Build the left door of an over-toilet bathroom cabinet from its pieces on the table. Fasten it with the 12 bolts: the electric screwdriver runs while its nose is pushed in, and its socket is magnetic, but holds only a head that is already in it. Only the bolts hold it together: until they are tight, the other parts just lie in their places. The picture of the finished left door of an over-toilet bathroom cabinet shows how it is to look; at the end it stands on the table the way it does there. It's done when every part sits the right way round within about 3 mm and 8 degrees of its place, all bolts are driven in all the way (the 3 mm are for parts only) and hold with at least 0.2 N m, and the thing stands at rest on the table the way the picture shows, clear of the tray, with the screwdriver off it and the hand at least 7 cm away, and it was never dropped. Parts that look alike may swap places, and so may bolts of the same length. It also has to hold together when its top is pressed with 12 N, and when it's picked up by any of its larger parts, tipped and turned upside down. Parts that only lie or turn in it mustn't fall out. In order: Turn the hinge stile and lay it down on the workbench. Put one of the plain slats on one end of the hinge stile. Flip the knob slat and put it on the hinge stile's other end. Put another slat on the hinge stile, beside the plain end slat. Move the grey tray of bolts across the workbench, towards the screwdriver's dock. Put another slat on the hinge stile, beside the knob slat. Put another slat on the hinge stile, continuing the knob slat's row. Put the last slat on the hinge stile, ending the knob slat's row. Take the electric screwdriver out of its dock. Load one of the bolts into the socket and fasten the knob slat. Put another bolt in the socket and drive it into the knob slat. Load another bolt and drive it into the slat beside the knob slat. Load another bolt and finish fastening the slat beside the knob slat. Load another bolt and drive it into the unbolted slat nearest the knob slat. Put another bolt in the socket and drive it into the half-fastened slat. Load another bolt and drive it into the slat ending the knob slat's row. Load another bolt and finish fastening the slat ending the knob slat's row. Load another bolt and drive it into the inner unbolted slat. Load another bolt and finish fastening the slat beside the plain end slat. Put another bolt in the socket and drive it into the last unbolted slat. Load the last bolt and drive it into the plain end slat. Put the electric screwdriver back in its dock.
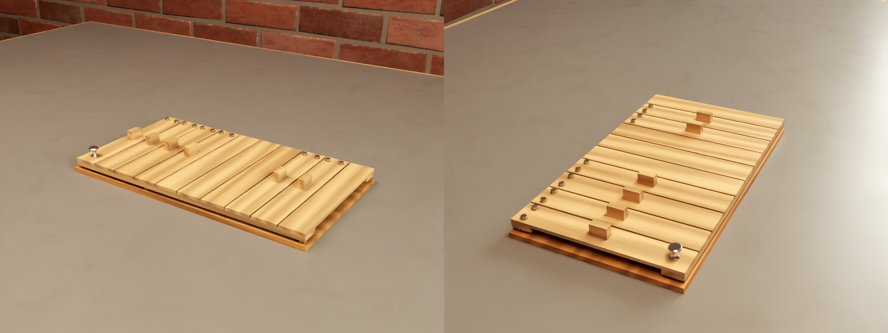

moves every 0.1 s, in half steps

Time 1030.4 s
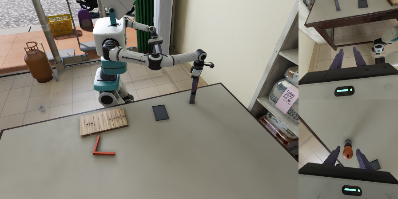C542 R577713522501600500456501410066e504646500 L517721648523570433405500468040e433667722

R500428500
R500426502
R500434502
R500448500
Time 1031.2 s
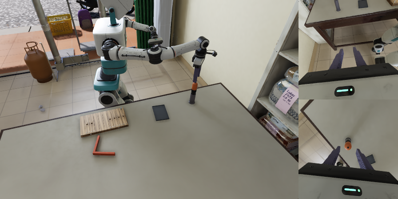C542 R577694522501600500456501410066e505637501 L517721648523570433405500468040e433667722

hold
hold
hold
hold
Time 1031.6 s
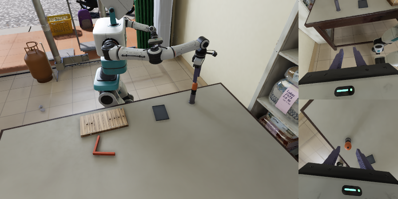C542 R577694522501600500456501410066e505637501 L517721648523570433405500468040e433667722

hold
hold
hold
hold
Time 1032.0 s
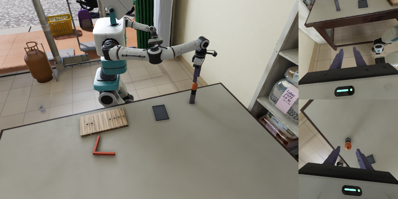C542 R577694522501600500456501410066e505637501 L517721648523570433405500468040e433667722

done
